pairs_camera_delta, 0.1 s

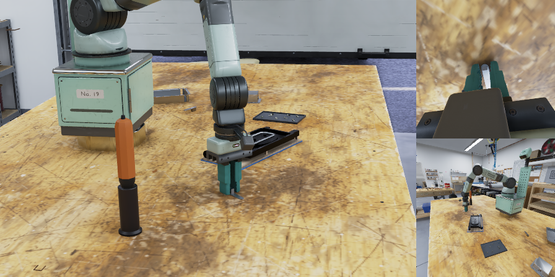R 50 112 1500, 2 95 30, 82 -19 55, 18. Camera 570, -2 -95 -30

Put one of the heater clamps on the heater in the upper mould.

position x=+0 y=+0 z=+0 grip=-18
